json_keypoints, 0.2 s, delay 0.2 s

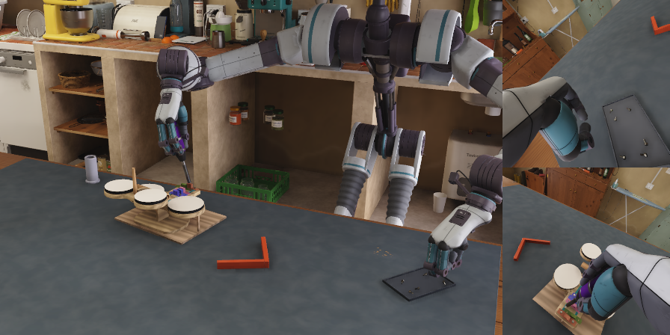R 648 -427 973, -11 19 -98, 99 6 -10, 25, tips 22 36 153, 33 80 154, 10 83 153. L 781 362 830, 0 0 -100, -91 42 0, 0, tips 24 -44 134, 27 -72 136, 9 -54 93. Base. Camera 2017 472 1547, -84 -41 -37, -44 90 0
{"right": {"points": [661.1, -450.0, 1089.8, 625.7, -428.3, 975.0, 670.1, -425.7, 970.5], "thumb": [22.4, 36.5, 152.7], "index": [32.8, 79.9, 153.9], "middle": [9.5, 83.2, 153.1]}, "left": {"points": [781.1, 361.7, 950.1, 772.0, 365.8, 830.1, 790.1, 357.3, 830.2], "thumb": [24.5, -44.2, 133.8], "index": [26.9, -72.2, 135.7], "middle": [8.5, -54.3, 92.5]}, "base": [0.0, 0.0, 0.000]}

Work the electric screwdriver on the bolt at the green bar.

{"right": {"points": [662.2, -449.4, 1091.1, 635.8, -420.2, 976.7, 662.5, -432.3, 971.4], "thumb": [23.1, 62.4, 143.7], "index": [31.5, 70.7, 151.8], "middle": [8.2, 67.1, 146.8]}, "left": {"points": [780.7, 362.3, 950.2, 771.7, 366.3, 830.2, 789.8, 357.9, 830.2], "thumb": [24.4, -44.3, 133.8], "index": [26.8, -72.2, 135.7], "middle": [8.5, -54.4, 92.6]}, "base": [-0.2, 0.0, 0.000]}
